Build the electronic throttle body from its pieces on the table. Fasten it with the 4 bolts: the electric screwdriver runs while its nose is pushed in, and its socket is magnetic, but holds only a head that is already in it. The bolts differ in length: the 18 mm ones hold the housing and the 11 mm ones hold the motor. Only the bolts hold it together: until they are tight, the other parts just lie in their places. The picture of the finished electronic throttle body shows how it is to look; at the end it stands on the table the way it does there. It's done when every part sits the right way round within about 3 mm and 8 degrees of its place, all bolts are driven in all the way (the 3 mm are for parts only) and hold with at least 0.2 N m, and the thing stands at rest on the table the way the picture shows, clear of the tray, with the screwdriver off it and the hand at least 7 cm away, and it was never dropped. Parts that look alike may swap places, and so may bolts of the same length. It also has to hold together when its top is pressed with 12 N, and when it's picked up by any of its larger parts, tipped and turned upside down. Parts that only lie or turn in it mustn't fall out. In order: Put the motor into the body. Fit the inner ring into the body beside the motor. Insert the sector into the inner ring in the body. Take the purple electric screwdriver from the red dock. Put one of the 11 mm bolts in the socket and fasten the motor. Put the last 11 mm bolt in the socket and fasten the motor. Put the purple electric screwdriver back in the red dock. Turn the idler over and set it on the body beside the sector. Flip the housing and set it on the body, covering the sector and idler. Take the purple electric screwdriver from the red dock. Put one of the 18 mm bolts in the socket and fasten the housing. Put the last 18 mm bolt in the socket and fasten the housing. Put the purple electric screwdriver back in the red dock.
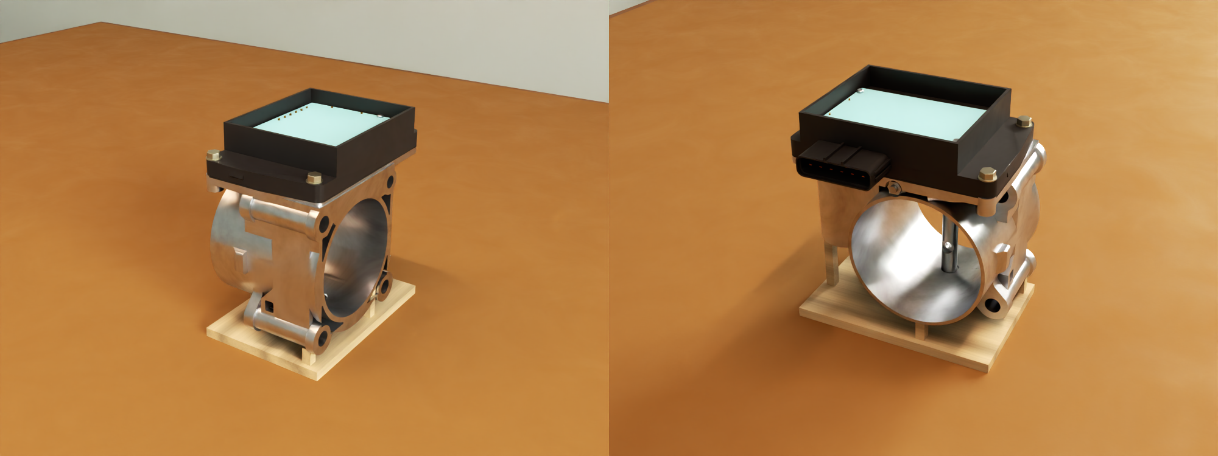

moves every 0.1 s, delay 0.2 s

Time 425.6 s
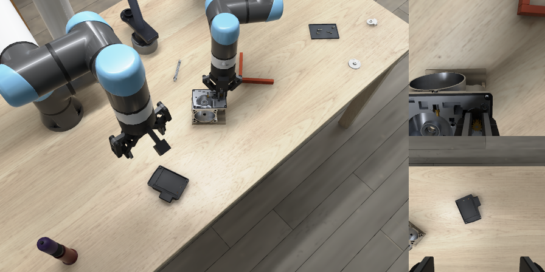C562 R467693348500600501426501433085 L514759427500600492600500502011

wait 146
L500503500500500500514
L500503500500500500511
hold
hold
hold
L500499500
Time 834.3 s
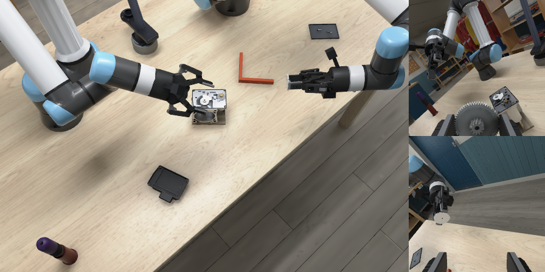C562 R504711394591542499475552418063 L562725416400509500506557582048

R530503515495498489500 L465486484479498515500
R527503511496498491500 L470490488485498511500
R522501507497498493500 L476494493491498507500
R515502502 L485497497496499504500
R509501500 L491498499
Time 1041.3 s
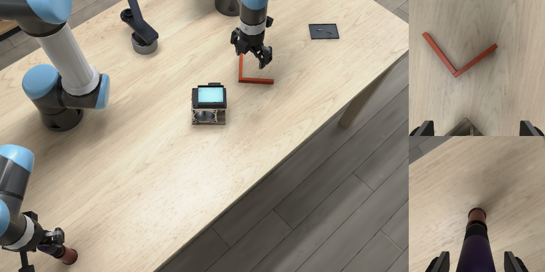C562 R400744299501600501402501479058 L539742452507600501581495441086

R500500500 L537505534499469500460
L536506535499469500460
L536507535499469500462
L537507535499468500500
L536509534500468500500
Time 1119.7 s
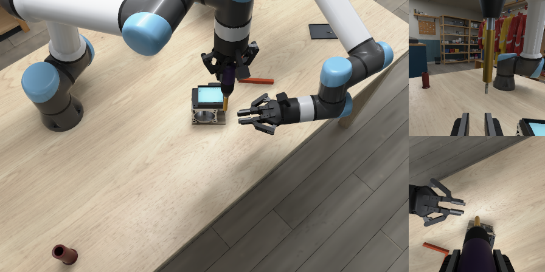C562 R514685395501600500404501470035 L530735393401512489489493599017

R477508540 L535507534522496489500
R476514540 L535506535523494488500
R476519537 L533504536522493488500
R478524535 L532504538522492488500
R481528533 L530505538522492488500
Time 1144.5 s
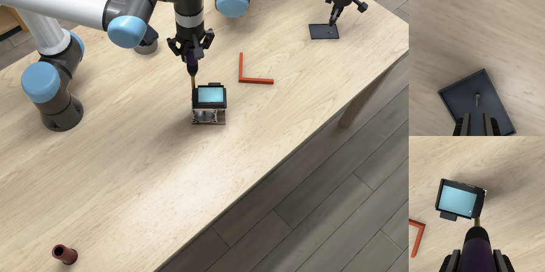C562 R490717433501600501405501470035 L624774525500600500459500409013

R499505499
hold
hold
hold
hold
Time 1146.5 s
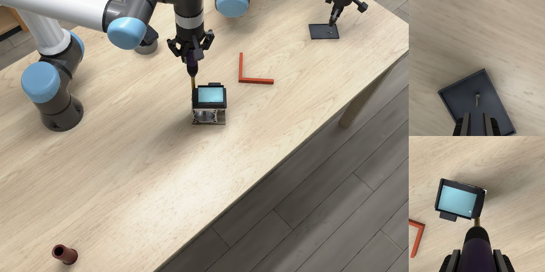C562 R490718433501600501405501470035 L624774525500600500459500409013

hold
R499504499
R499505500
hold
hold
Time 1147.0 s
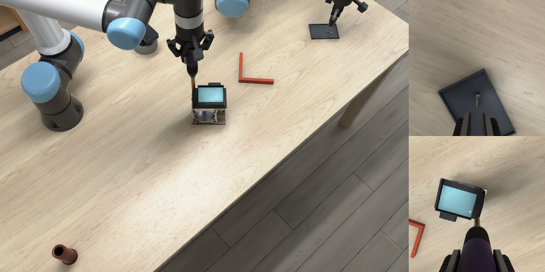C562 R490718433501600501405501470035 L624774525500600500459500409013

hold
hold
hold
hold
hold
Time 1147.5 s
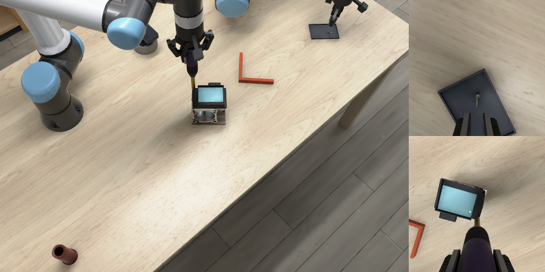C562 R490719433501600501405501470035 L624774525500600500459500409013

R500504499
hold
hold
hold
hold
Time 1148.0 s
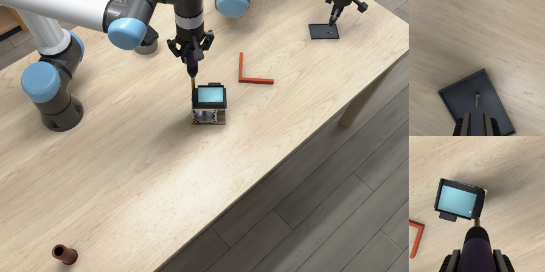C562 R490719433501600501405501470035 L624774525500600500459500409013

hold
hold
hold
hold
hold
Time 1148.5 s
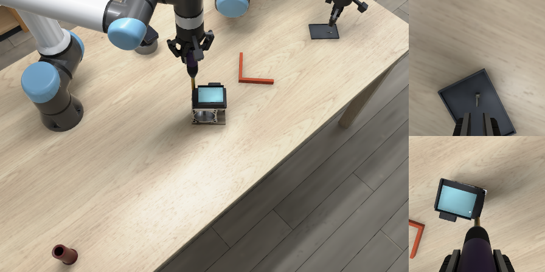C562 R490719433501600501405501470035 L624774525500600500459500409013

hold
hold
hold
hold
hold
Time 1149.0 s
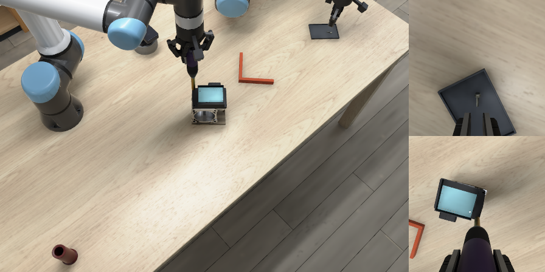C562 R490719433501600501405501470035 L624774525500600500459500409013

R499504499
hold
hold
hold
hold
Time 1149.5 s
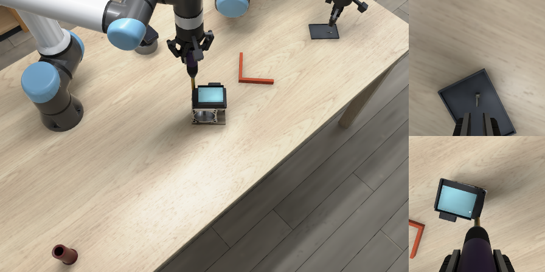C562 R490719433501600501405501470035 L624774525500600500459500409013

hold
hold
hold
hold
hold
hold
hold
hold
hold
hold
hold
hold
hold
hold
R500505499
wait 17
R499505500
hold
hold
hold
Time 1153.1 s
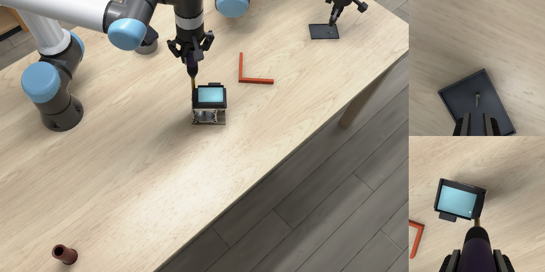C562 R490719433501600501405501470035 L624774525500600500459500409013

hold
hold
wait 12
R500506500
hold
hold
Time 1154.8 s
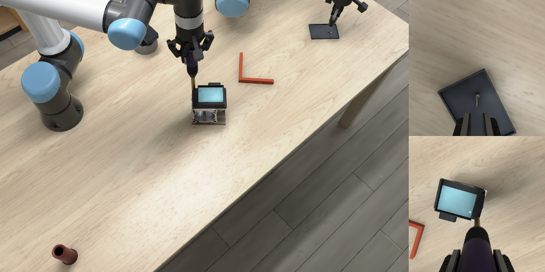C562 R490719433501600501405501470035 L624774525500600500459500409013

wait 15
R499507500
hold
hold
R500507499
hold
hold
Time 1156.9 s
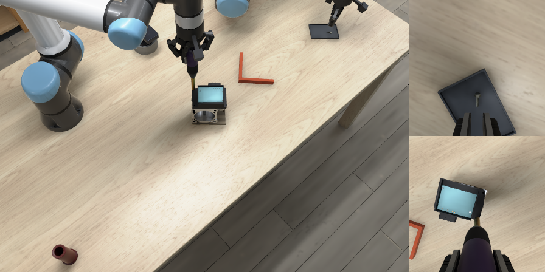C562 R490719433501600500404501470035 L624774525500600500459500409013

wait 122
R499505500
R499503500
R499501499
R500499499
R500498499
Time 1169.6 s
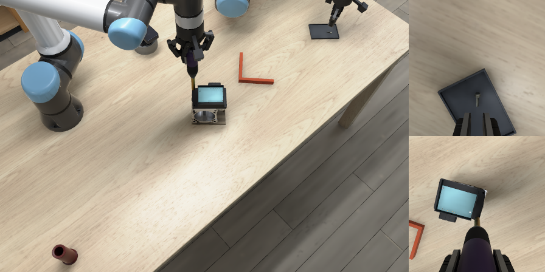C562 R490719433501600500404501470035 L624774525500600500459500409013

R500499499
hold
hold
R500499500
hold
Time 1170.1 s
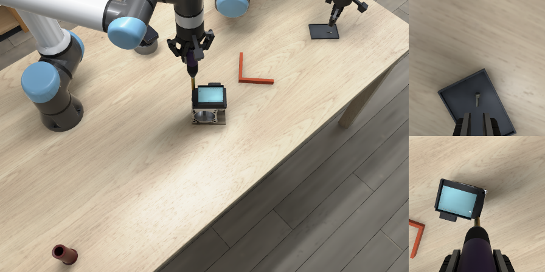C562 R490718433501600501405501470035 L624774525500600501459500409013

R499500500
R499501499
R499503499
R500504499
R500505499
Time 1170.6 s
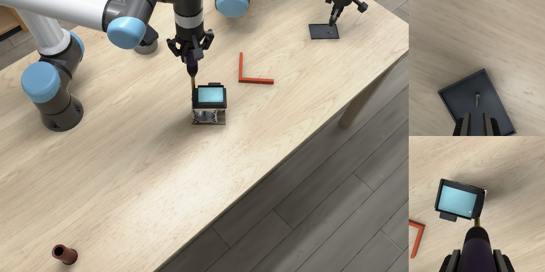C562 R490718433501600501405501470035 L624774525500600500459500409013

R500505499
hold
hold
hold
hold
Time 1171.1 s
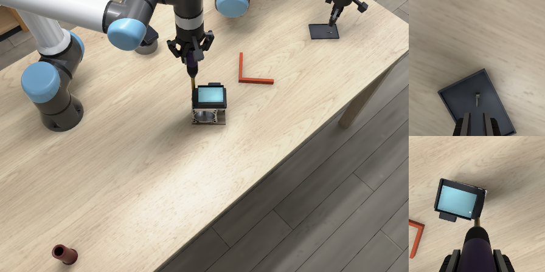C562 R490719433501600501405501470035 L624774525500600500459500409013

hold
hold
hold
hold
hold
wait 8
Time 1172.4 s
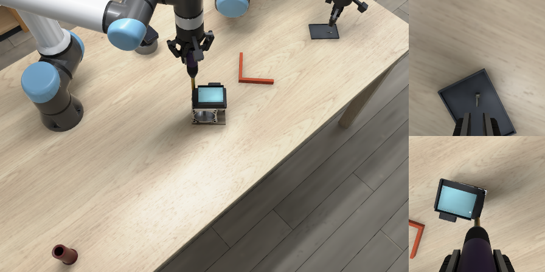C562 R490719433501600501405501470035 L624774525500600500459500409013

hold
hold
hold
hold
hold
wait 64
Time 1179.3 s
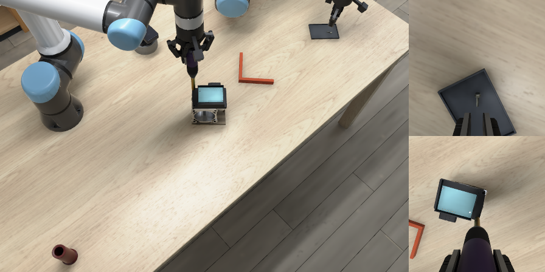C562 R490719433501600501404501470035 L624774525500600500459500409013

hold
hold
hold
hold
hold
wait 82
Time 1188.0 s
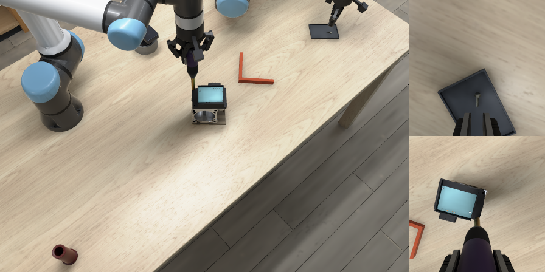C562 R490719433501600501404501470035 L624774525500600500459500409013

R499502500 L500504500
R499500500 L500510499
R500496500 L499516499
R500493499 L499519500500501500500
R500489499 L499518501
R500485499 L500514501
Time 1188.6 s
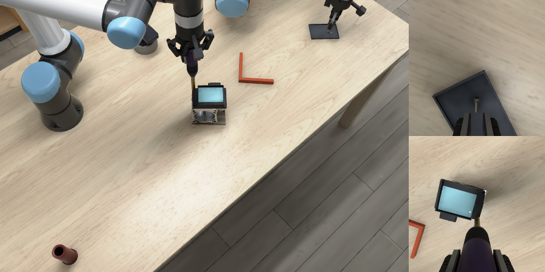C562 R490718433501600501404501470035 L624779524500600501459500409013

R500486500 L500510500
R500490500 L500506500
R500494501 L500503500
hold
hold
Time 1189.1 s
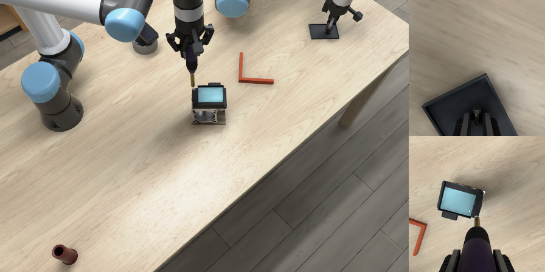C562 R490712432500600500404500470035 L624785525500600501458500409013

L500500500500500500487
hold
hold
hold
hold
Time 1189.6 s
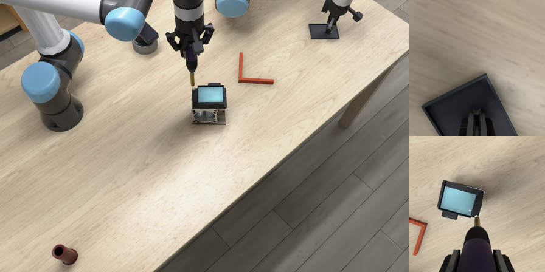C562 R490712432500600500404500470035 L624785525500600501458500409003

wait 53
R500498500 L500498500
R500496500 L500495500
R500494500 L498488496499503501500
R500493500 L494482492498506504500
R499492500 L488477486496512507500
R499491500 L482474479494518510500
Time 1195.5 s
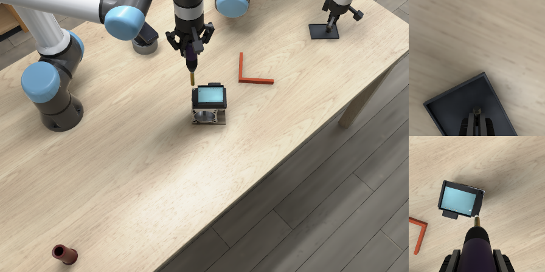C562 R490711432500600500404500470035 L624783524499600500457500410003

R500489500 L478472473492521512500
R501487500 L477473469490523514500
R502485500 L476475466488525515500
R504484500 L474478464487525514500
R507484499 L473481463486523513500
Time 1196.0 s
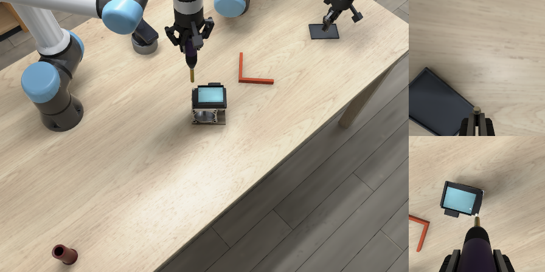C562 R490706433500600500404500470035 L614769512480598492431480430003

R510482498 L473483462484522512500
R514481496 L472485461483521512500
R517481495 L472486462482520512500
R519482495 L472487462481520511500
R521481494 L472488461479520511500
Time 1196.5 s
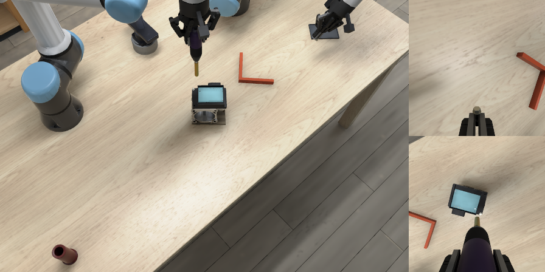C562 R494696432500600500404500470035 L600758491454587481417451475003

R524482494 L471488459478519510500
R527484495 L471487459477517510500
R528487495 L470488460476516510500
R528490495501500500500 L469489460475515509500
R529491495 L469491460474514509500
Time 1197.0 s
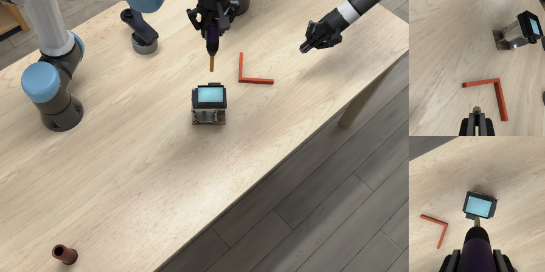C562 R507687429500600500404500470035 L584751469432568473427437527003

R531491494 L469492460474512509500
R531495494 L468492462473510508500
R529501495 L465491464472510508500
R526505496 L466491467473508508500
R525506496 L466493467473507507500
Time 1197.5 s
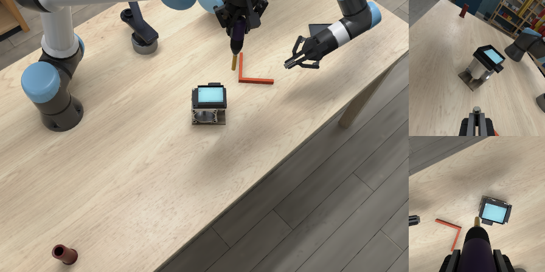C562 R523682426500600501404500470035 L567746447416543466448453571003

R521508496 L467493469473505507500
R516509497 L468494472477504506500
R511508498 L472496478483502505500
R507506498 L477498484488501504500
R504505499 L483500490
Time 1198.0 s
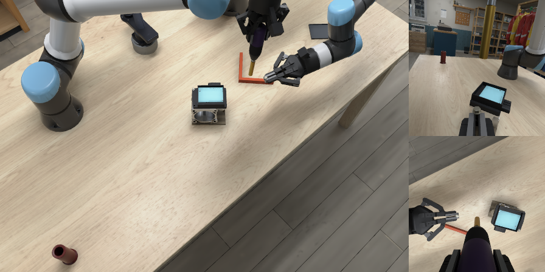C562 R536686424500600501404500470035 L549741430408516464462488592003

R502504499 L489501494498500501500
L495501497
R500499500
hold
hold
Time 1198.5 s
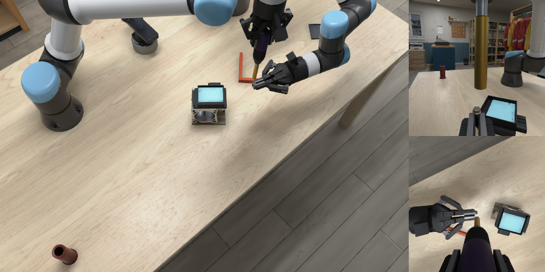C562 R538689424500600501404500470035 L541741425407509463463497593003

L500500499
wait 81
R500500500
R500502499
R500504498
R501507498
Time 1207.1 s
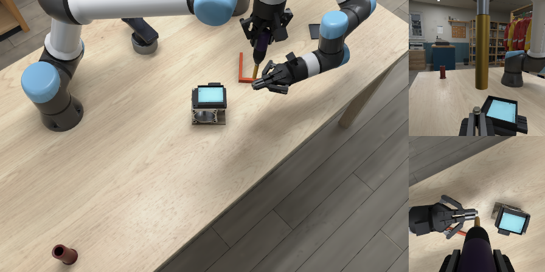C562 R538689424500600501404500470035 L541741424408509463463497593003

R502508498
R502507498
R501504499 L500499500
hold
hold
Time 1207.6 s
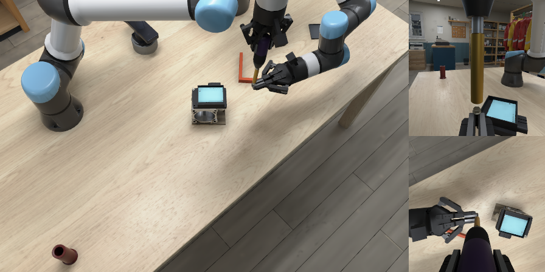C562 R539693423500600501404500470035 L541741424408509463463497593003

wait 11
R500500500
R500502500
R500503500
R500502500
R500502500
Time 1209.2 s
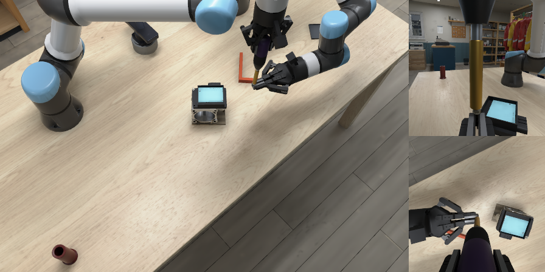C562 R539694423500600501404500470035 L541740424408509463463497593003

R500503501
R500504500
R500505500
R500505500
R500505500
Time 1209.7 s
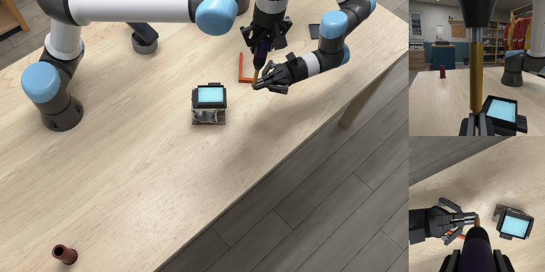C562 R539695423500600501404500470035 L541741425408509463463497593003

hold
R501502500
R500500500
R500500500
hold
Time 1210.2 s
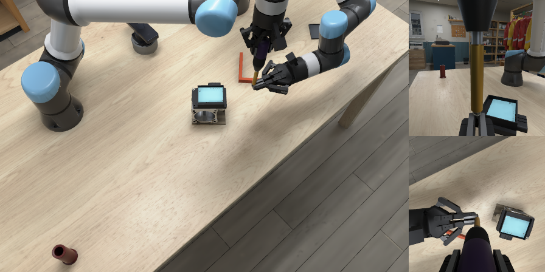C562 R539696423500600501405500470035 L541741424408510463463497593003

hold
hold
hold
hold
hold
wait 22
